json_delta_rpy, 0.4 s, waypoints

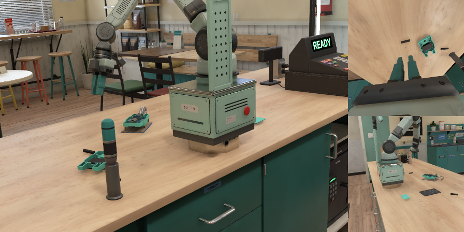R 337 263 218, -8 36 -93, -99 -10 5, 15. Camera -1038 1251 552, 68 -69 -26, -72 -69 -5

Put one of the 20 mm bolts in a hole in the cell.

{"arm": {"position": {"x": 62.2, "y": -152.2, "z": -25.9}, "rotation": {"roll": 7.7, "pitch": 0.9, "yaw": 1.4}}}
